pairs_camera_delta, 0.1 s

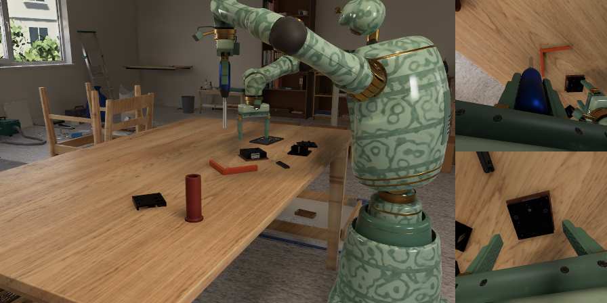R 100 -63 1605, 1 97 24, -95 9 -31, 98. L -10 -221 1291, -1 97 24, -5 -24 97, 34. Base. Camera 427, 0 -97 -25

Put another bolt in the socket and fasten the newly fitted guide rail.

R: position x=+0 y=-1 z=+2 rotation rx=+0.0 ry=+0.5 rz=+0.1 grip=-40 | L: position x=+0 y=-1 z=+0 rotation rx=+0.2 ry=+0.1 rz=-0.1 grip=-34 | base forward=+0 left=+0 turn_left=+0.0
